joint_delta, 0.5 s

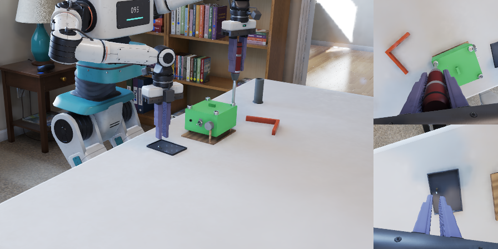R joints 79 51 -92 110 -100 83 -96, 425 -225 58, 0 0 -100, 41 91 0, 14. L joints 109 14 -103 69 -70 89 -145, 538 73 242, 0 0 -100, -29 -96 0, 34. Torso joints 336. Camera 1226 -1449 615, -47 81 -34, 86 51 3

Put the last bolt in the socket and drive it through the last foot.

R485455460494446511510500 L516493511481509526492466
